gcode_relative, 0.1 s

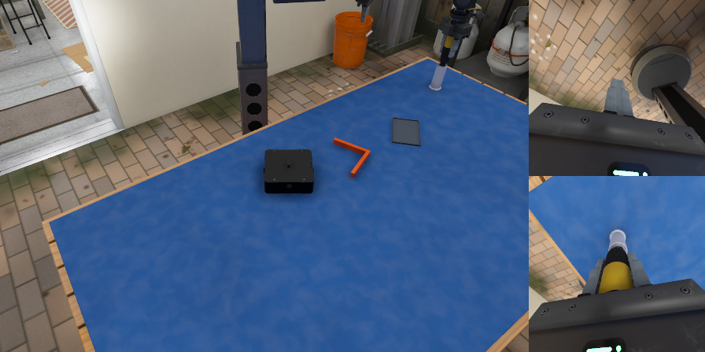R 639 -105 159, 0 0 -100, 35 -94 0, 36. L 419 300 132, 0 0 -100, -53 -85 0, 0. Base. Camera -159 -1459 873, 4 71 -70, 100 -7 -2

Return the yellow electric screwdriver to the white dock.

T1 G91 G1 X-0.2 Y-0.1 Z-2.0 A0.0 B0.0 C0.0 S0.2
T2 G91 G1 X0.0 Y0.0 Z0.0 A0.0 B0.0 C0.0 S0.3
